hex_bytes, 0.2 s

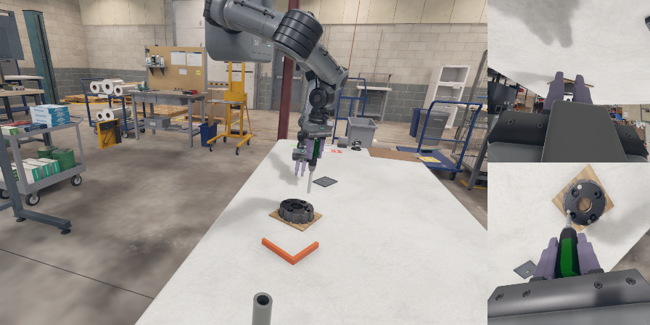R 271 301 938, 0 100 1, -95 0 -30, 28. L 290 484 1206, -21 73 -65, 95 -2 -32, 18. Base. Camera 549, 1 34 94, 100 -4 0

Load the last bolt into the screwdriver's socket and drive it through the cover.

800800800800800800FF284F8917988018D48A9879800800800
